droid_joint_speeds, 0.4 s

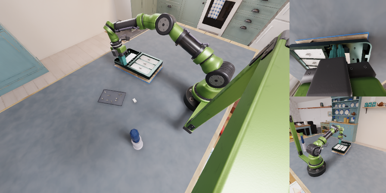R joints -2 63 23 47 -52 103 -111, 529 103 52, -22 -5 -97, 96 14 -23, 6. Camera 27 448 533, 36 -41 -84, -75 -67 0

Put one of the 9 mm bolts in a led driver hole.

[0.02, 0.01, 0.00, 0.03, 0.01, -0.05, 0.02, 1.00]
